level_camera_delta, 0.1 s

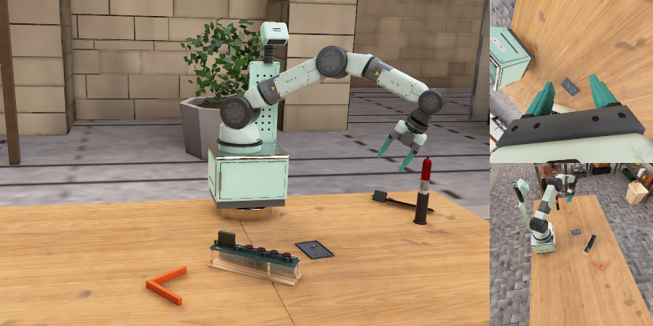R 474 422 1637, -41 89 21, 83 46 -32, 68. Camera 693, 1 26 97, 100 -3 0

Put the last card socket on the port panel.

R544491569480511496500
